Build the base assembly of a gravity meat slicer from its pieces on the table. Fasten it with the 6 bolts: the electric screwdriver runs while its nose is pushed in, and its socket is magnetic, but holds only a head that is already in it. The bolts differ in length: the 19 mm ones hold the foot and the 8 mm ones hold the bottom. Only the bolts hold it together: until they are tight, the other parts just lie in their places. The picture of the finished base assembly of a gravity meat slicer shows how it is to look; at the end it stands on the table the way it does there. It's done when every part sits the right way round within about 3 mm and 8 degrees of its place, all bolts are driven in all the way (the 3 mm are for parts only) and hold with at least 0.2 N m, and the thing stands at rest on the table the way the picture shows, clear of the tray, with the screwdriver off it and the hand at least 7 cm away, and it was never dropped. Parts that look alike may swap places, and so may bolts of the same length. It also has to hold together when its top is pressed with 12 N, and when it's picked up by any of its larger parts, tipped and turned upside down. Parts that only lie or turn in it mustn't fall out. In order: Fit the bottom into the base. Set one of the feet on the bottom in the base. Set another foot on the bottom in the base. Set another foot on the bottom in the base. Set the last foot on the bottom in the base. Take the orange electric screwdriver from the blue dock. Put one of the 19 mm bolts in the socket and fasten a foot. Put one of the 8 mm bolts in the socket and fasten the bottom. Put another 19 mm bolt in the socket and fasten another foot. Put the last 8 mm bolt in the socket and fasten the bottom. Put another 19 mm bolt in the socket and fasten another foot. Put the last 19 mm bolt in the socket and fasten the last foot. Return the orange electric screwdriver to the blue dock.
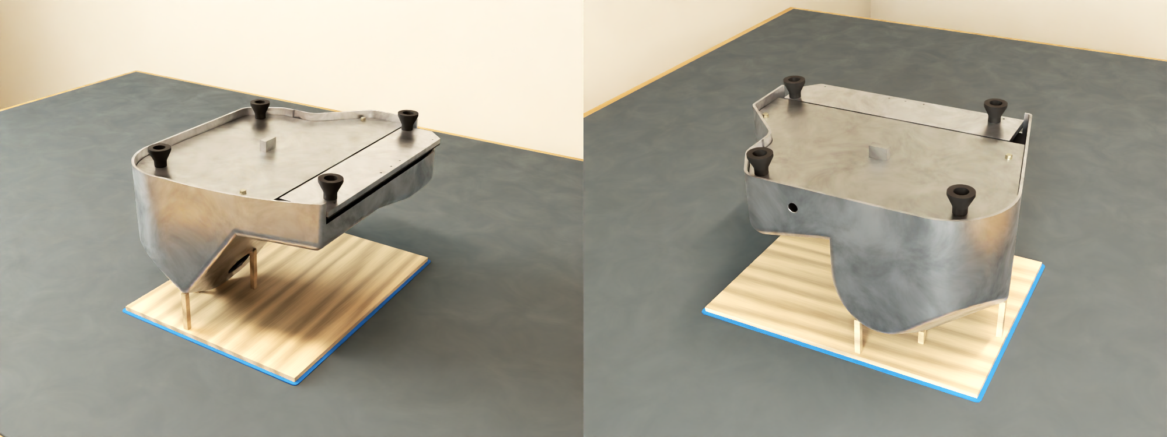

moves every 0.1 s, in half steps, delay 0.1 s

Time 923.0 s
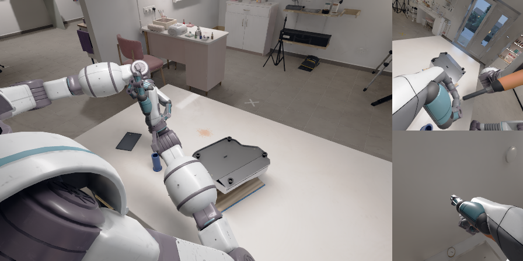C539 R442587411412455513546423544000t584617598i532553588m507555586e527665301 L461644438482554418403474505000t525451633i528435635m509445585e338615448

Lm500500501
L500498500t500499499m500500501
hold
hold
hold
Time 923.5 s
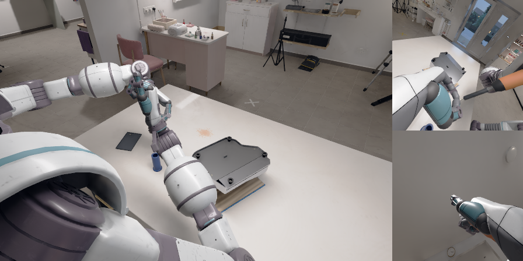C539 R442587411411456513546423544000t584617598i532553588m507555586e527665301 L461644439482554418403475504000t524451633i528435635m509446587e338616448

hold
Lm500500501
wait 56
Lt500499500
Lt500501500i500499500
L500502500
Lt500502500i500498500
Lt500502500
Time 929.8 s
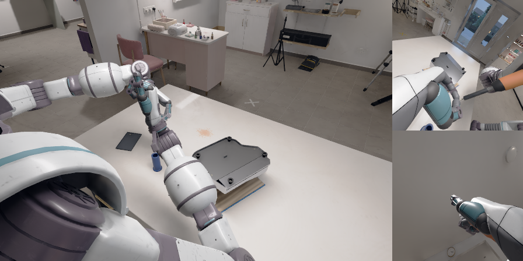C539 R442587411411456513546423544000t584617598i532553588m507555586e527665301 L461644439482554418403475504000t524452633i528435635m509446588e338616448

Lt500504500i499495500
Lt500507500i499491500m500500503
hold
Lt500503500m500500503
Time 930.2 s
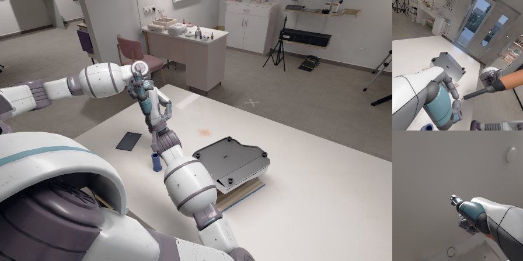C539 R442587411411456513546423544000t584617598i532553588m507555586e527665301 L461644439482554418403475504000t524456633i527429635m509446589e338616448

Lm500500502
Lm500500502
L500496502
L501490510
L503484522
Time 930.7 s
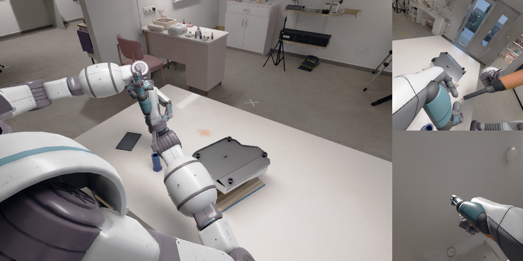C539 R442587411411456513546423544000t584617598i532553588m507555586e527665301 L461644439482554418403474504003t524459633i527425635m509446592e339616448

L508478534
R500496500 L508476536
R502488502500500498500 L505484522
R506478504498500496500
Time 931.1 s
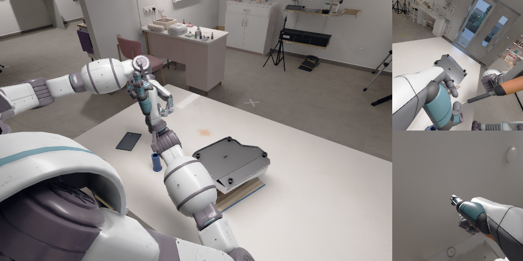C539 R442587411411455513546423544000t584617598i532553588m507555586e527665301 L462640445482554418403475504003t524459633i527425635m509446593e342614450

R508466505496502496500
R517458509496502496500
R527458514494504494500
R539464522492504495500
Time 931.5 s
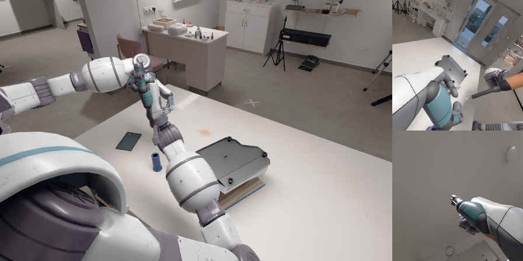C539 R445580412411457515545423546000t584617598i532553588m507555586e530663303 L462639446482554418403475505003t524459633i527425635m509446593e342614450

R552472529490504497500
R562482534490506497500
R568500538490506497500 L502496504502500502500
R575516541488506499500 L508492505504498502500
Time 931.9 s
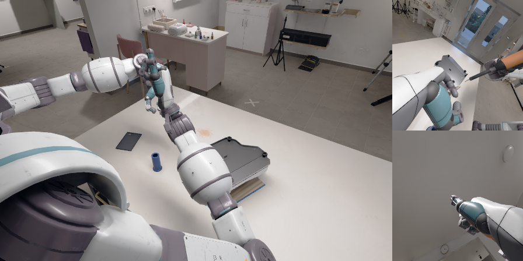C539 R455575419410461521544425550000t584617598i532553588m507555586e537657303 L462639446482554418403475504003t524459633i527425635m509446593e342614450

R581526547488508499500 L516488501508496502500
R583532549488508499500 L524488497514494503500
R583532549488508499500 L533492490520492505500
R581532547486506499500 L541500483524490507500
